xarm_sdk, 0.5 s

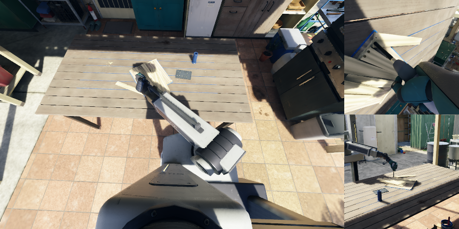R 608 395 142, 84 -36 -41, 17 89 -43, 0, tips 37 65 101, 19 32 74, 5 28 74, -8 26 69, -19 29 64. Base. Camera 9 174 884, 36 1 -93, 3 -100 0
arm.set_servo_cartesian([607.6, 395.2, 142.1, -133.8, 53.5, -150.9])
arm.set_gripper_position(0)
arm.move_thumb(37.1, 65.5, 101.3)
arm.move_index(19.1, 31.5, 73.6)
arm.move_middle(5.4, 28.4, 73.9)
arm.move_ring(-8.2, 26.3, 69.1)
arm.move_little(-19.0, 28.8, 64.5)
base.move(0.0, 0.0, 0.0)

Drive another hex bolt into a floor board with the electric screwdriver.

arm.set_servo_cartesian([607.1, 395.1, 144.1, -132.4, 54.5, -149.8])
arm.move_thumb(33.7, 71.8, 98.4)
arm.move_index(19.1, 30.5, 51.6)
arm.move_middle(5.4, 28.4, 73.8)
arm.move_ring(-8.9, 26.2, 67.2)
arm.move_little(-15.8, 28.9, 60.6)
